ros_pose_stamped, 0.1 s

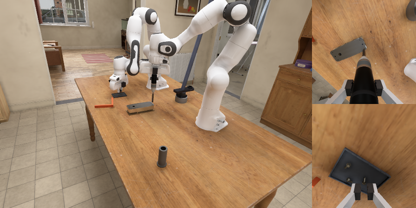R 424 -300 40, 0 0 -100, -85 -53 0, 11. L 301 49 249, 1 0 -100, -89 46 -1, 37. Camera 879 1028 630, -47 -76 -45, -87 50 6
right_pose: {position: {x: 0.4242, y: -0.3003, z: 0.0402}, orientation: {x: -0.875, y: 0.485, z: 0.000, w: 0.002}}
right_gripper: {position: 0.0112}
left_pose: {position: {x: 0.3014, y: 0.0486, z: 0.2490}, orientation: {x: -0.520, y: 0.854, z: -0.003, w: 0.003}}
left_gripper: {position: 0.0371}

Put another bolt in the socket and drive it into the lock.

left_pose: {position: {x: 0.3012, y: 0.0489, z: 0.2499}, orientation: {x: -0.520, y: 0.854, z: -0.003, w: 0.003}}
left_gripper: {position: 0.0271}
